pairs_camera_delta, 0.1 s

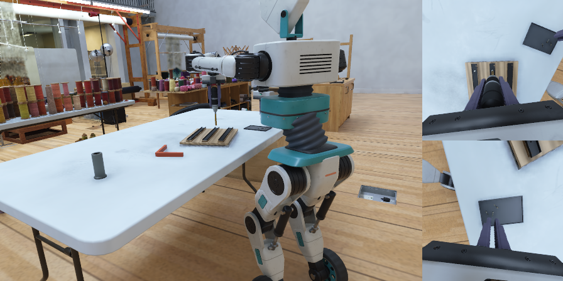R 319 -132 1731, 5 96 26, -64 -17 75, 10. L 23 -208 1639, 5 96 26, 99 -2 -14, 37. Base. Camera 409, -5 -96 -26

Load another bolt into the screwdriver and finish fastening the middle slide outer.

R: position x=-2 y=+6 z=-1 rotation rx=+0.1 ry=+2.9 rz=+0.8 | L: position x=+0 y=-1 z=-1 grip=-27 | base forward=+0 left=+0 turn_left=+0.0
